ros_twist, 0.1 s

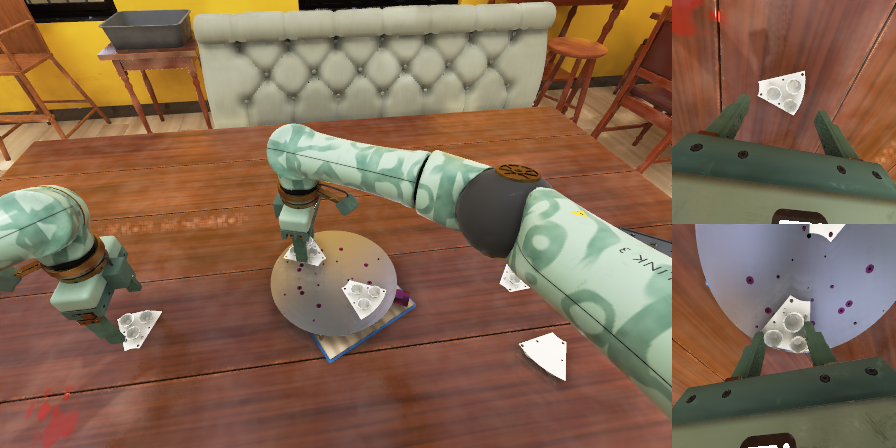R 594 -10 823, 0 0 -100, -95 30 0, 49. L 497 294 819, 0 0 -100, 100 0 0, 85. Base. Head -8 46. Camera 177 -11 1301, 69 -10 -72, -14 -99 0

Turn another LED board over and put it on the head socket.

right_twist: {linear: {x: -0.004, y: -0.008, z: -0.023}, angular: {x: 0.00, y: 0.00, z: 0.00}}
right_gripper: {position: 0.043}
left_twist: {linear: {x: 0.000, y: 0.000, z: 0.000}, angular: {x: 0.00, y: 0.00, z: 0.00}}
left_gripper: {position: 0.085}
cmd_vel: {linear: {x: 0.000, y: 0.000}, angular: {z: 0.00}}
head: {pan: 0.00, tilt: 0.00}
